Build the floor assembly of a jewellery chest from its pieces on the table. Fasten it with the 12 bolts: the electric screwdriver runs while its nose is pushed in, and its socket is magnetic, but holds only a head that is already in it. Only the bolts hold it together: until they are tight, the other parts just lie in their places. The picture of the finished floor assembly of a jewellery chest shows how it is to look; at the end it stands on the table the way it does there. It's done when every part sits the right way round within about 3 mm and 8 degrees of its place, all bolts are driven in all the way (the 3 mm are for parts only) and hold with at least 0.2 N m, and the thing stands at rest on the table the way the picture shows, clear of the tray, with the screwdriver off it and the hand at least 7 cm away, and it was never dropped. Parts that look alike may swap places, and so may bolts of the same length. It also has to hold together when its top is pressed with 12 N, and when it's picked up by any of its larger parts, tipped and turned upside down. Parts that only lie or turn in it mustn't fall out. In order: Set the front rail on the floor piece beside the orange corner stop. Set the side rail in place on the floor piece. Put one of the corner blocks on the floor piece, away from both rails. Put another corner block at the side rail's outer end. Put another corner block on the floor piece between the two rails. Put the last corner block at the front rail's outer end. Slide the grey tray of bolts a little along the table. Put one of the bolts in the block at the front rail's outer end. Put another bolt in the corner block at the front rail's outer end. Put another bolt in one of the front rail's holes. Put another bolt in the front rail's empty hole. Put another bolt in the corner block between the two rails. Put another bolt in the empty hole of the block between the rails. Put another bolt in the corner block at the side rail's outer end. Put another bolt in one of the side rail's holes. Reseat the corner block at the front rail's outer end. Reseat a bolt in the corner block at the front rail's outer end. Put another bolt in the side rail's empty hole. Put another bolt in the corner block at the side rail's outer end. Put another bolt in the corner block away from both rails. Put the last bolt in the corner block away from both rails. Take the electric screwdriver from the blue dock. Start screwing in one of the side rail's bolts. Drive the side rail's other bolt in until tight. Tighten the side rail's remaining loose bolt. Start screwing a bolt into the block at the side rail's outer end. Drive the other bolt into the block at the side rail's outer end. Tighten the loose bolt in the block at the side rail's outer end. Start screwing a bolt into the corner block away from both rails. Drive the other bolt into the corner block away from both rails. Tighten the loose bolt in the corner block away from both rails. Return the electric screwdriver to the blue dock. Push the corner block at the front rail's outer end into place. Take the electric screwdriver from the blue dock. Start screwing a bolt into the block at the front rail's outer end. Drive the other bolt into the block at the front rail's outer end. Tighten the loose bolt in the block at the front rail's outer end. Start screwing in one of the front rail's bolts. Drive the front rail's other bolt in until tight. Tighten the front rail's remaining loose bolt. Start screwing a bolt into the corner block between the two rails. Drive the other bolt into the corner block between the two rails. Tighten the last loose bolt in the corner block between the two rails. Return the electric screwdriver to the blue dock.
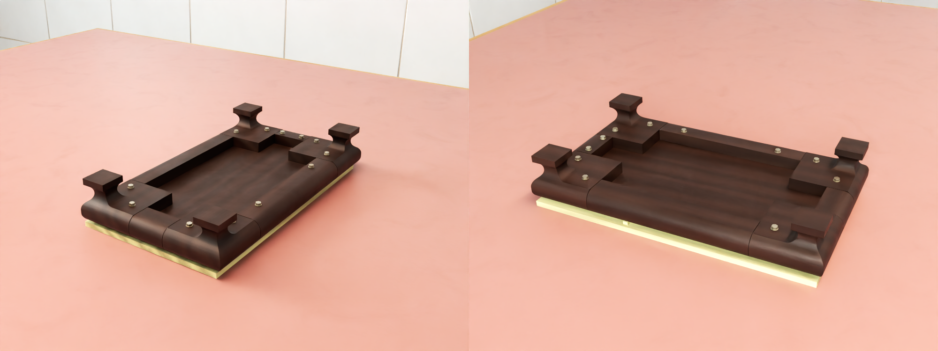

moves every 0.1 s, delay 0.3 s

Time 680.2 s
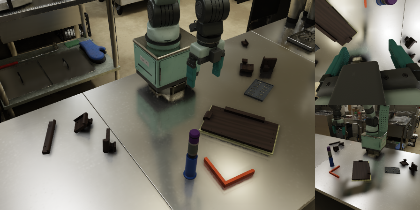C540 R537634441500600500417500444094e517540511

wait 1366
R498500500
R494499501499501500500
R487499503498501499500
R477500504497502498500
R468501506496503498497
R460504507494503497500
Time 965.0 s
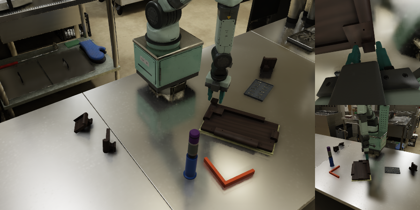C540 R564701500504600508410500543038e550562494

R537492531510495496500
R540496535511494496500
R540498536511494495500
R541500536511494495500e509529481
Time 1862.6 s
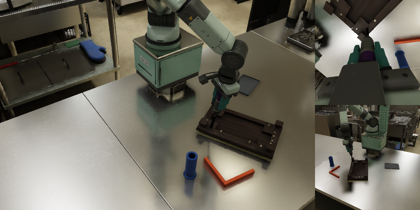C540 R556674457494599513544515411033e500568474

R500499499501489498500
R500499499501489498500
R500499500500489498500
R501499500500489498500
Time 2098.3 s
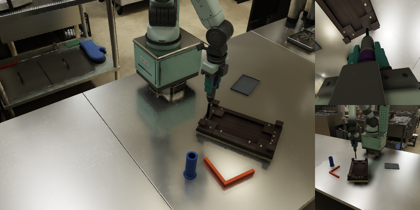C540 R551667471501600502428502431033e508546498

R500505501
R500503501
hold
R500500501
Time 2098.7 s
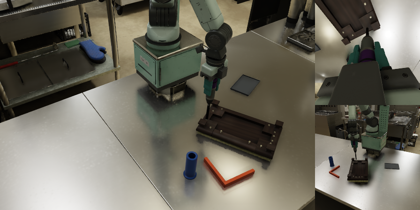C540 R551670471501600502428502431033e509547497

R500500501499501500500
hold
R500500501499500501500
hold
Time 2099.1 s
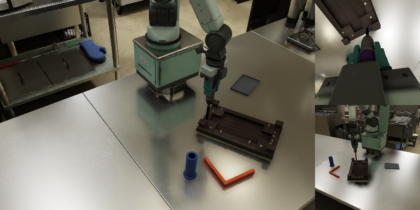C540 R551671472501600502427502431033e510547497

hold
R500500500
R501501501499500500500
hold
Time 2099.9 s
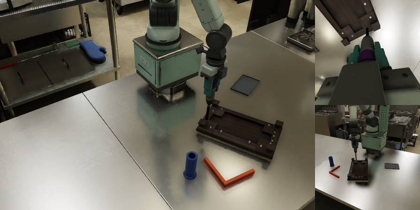C540 R551672472500600500427500431033e511546497

R500505501
hold
R498504501
R499505502
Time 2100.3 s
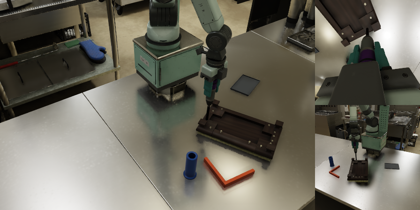C540 R552672472500600499427500431033e512547497

hold
hold
hold
hold
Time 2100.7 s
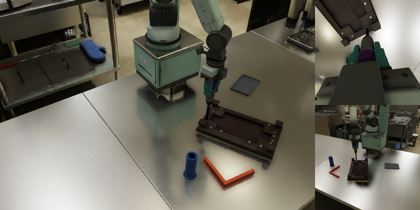C540 R552672472500600500427500431033e512547497

hold
hold
R498505500
hold
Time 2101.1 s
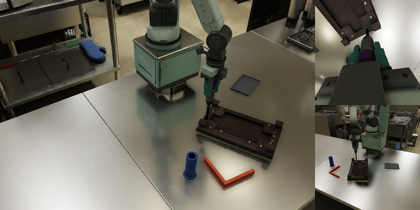C540 R552672472501600501427501431033e511547496

hold
hold
hold
hold
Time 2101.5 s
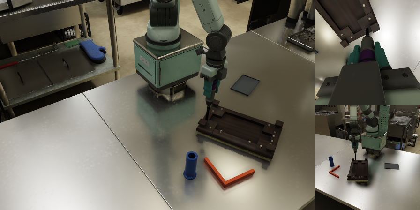C540 R551672472498600499427498431033e513547497

hold
hold
R497504502
R498502504
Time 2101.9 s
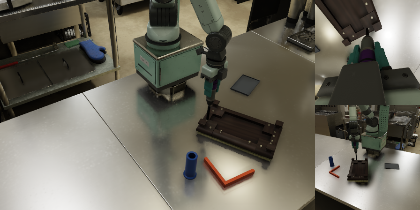C540 R552672472501600500427501431033e511547497

R499500503
R499499502
R499498501
hold
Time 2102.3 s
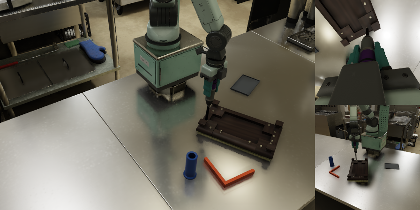C540 R551672473500600501427500431033e511547497

R499500500
R500499499
R501499498
R502499498501500500500
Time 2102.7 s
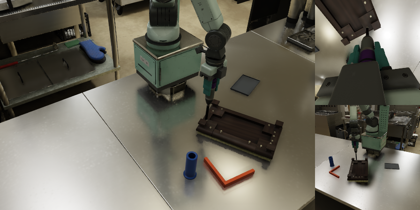C540 R551671473500600500427500431033e511546498

hold
R501499499
hold
R501500498
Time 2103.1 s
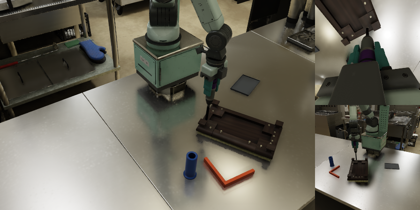C540 R551671472500600501427501431033e511547497

R500500499
R500499500
R499497500e495500499
R499495499
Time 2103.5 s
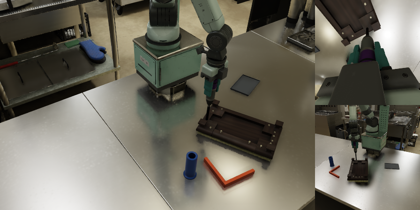C540 R551671472500600501427501431033e511547497

R500494499
R500493500
R500492499501500499500
R500492498
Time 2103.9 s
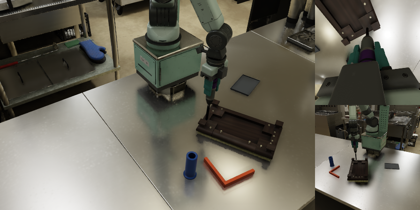C540 R551670472500600501427501431033e509546497

R500493498
R500494499501500500500
hold
hold
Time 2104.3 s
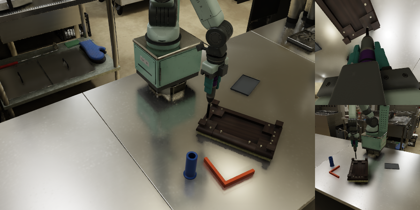C540 R551667471501600502427502431033e507545499

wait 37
R500500500
R500502500
R500505501
R500507501
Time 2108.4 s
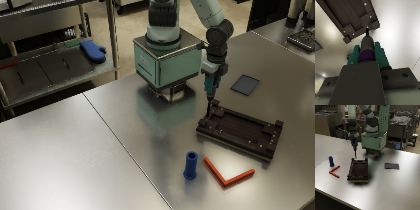C540 R551667471501600503427502431033e507545499

R499508501
R499506501
R500503501499500500500
hold
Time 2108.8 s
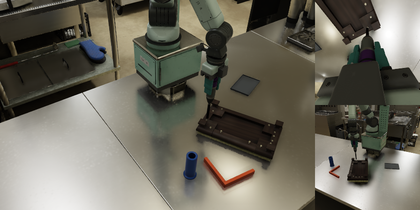C540 R551670471501600503427503431033e508547497

R500500500
R500500500
R500500501499500501500
hold
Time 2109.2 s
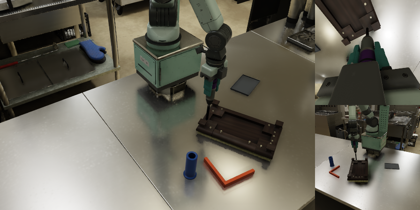C540 R551671472501600502427502431033e509547496

R500500501
hold
hold
R501500501499500500500
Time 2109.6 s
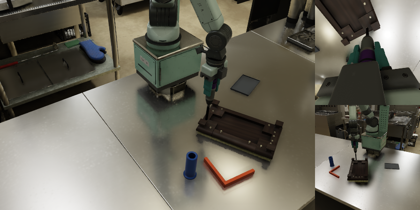C540 R551671472500600501427501431033e510547497

R501501501
R500502501
R499503501
R499504501
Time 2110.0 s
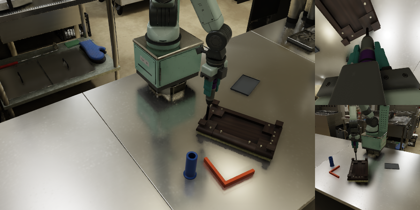C540 R551672472500600500427500431033e511547497

R499505501
hold
R500504501
hold
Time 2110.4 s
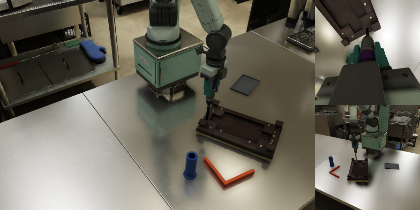C540 R551673472500600500427500431033e511547497

hold
hold
hold
R500503501
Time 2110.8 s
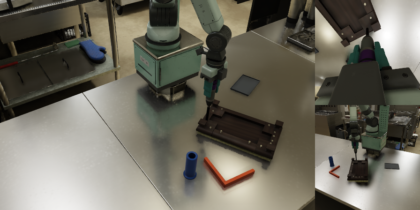C540 R551673472500600500427500431033e512547496

hold
R499503501
hold
hold
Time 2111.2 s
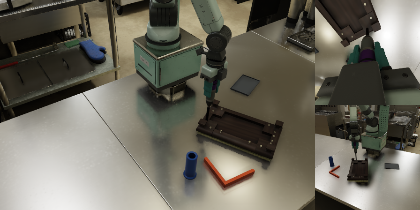C540 R551673472500600500427500431033e512547496

R500503501
hold
hold
hold
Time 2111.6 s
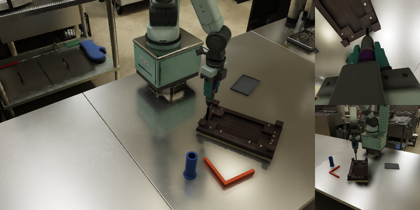C540 R551673472500600500427500431033e512547496

hold
hold
hold
R499503501
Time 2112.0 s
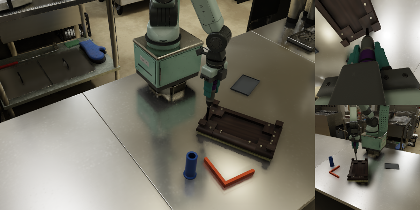C540 R551673472500600500427500431033e512547496

R499504501
R500504500
R500504500
R499504501
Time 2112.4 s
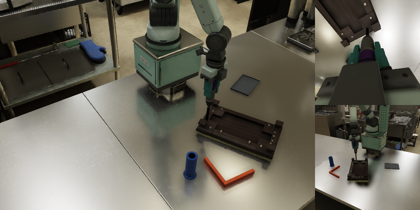C540 R551674472500600500427500431033e512547496

hold
hold
hold
hold
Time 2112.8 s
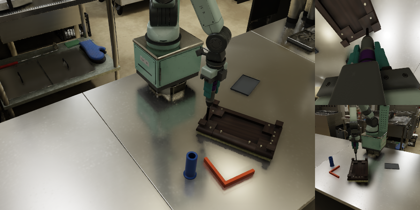C540 R551674472500600500427500431033e512548496

R500504501
hold
hold
hold
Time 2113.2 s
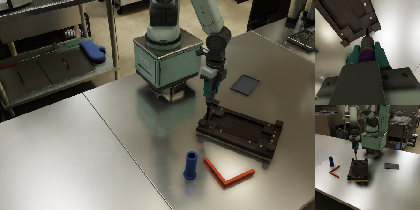C540 R551674472500600500427500431033e512548496

hold
hold
hold
hold
